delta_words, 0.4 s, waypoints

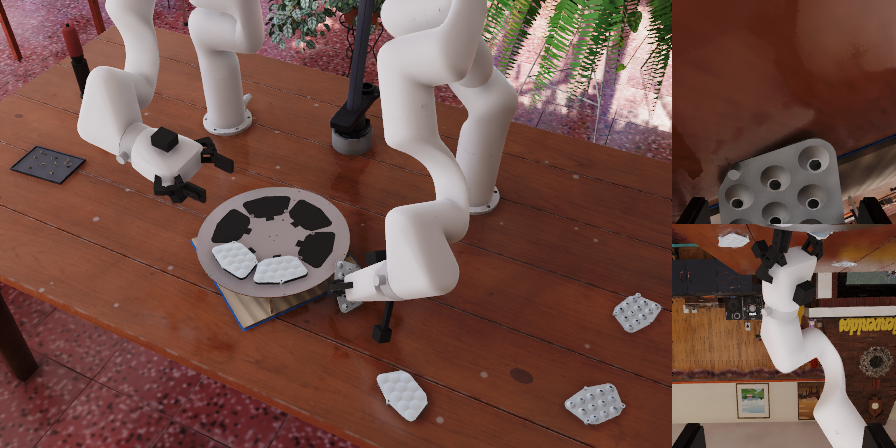R -228 779 907, 88 14 -44, 45 -2 89, 80. L 28 975 814, -49 72 49, -87 -33 -38, 76. Camera 1015, 0 70 71, 100 0 0

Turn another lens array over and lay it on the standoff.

R right 0 L right 0 tipaway 0 close 13
